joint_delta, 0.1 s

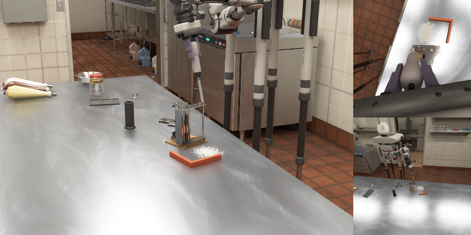R joints -90 112 91 81 83 100 67, 589 474 335, -17 23 -96, 83 55 -1, 35. Torso joints 668. Base. Camera 1283 2102 648, -34 -89 -30, -93 36 -1

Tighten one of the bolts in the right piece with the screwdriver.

R499499498500498499501465 B500500500
